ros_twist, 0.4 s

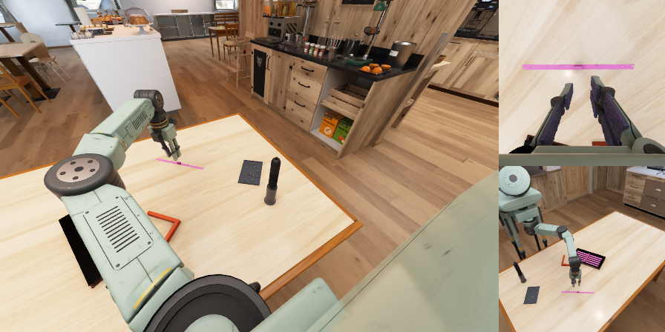R 888 -24 85, 0 0 -100, -72 -70 0, 30. Base. Head -30 45. Camera 226 -41 576, 61 -35 -71, -50 -87 0

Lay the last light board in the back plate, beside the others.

twist: {linear: {x: -0.001, y: 0.016, z: -0.039}, angular: {x: 0.00, y: 0.00, z: 0.02}}
gripper: {position: 0.030}
cmd_vel: {linear: {x: 0.000, y: 0.000}, angular: {z: 0.000}}
head: {pan: 0.00, tilt: 0.00}
